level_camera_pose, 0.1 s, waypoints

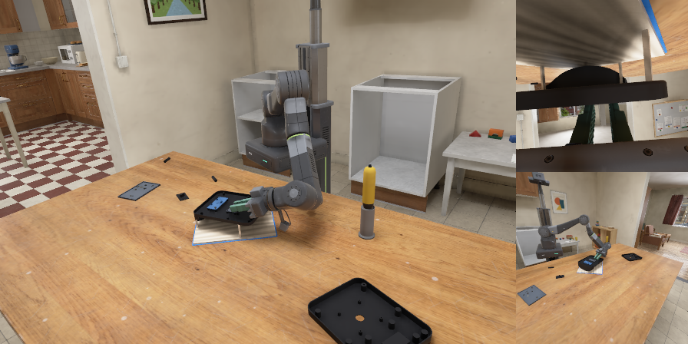R -111 545 994, -86 31 40, -43 0 -90, 17. Base. Camera 630, -3 40 92, 100 8 0
R472636499414531540457500410017 B500500500

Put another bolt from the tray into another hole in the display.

R472635499415533541457501410017 B500499500
